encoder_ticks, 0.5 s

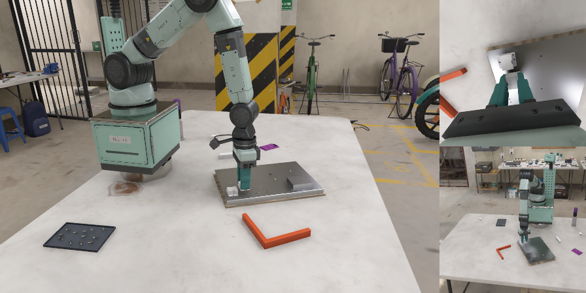R joints 14 50 3 119 -8 12 -30, 394 -109 812, -1 0 -100, -44 90 1, 23. Camera 550 -932 1271, -25 89 -37, 97 26 -2
2202,2618,2076,3399,1955,2180,1710,23

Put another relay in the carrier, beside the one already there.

2203,2624,2075,3396,1954,2176,1710,19
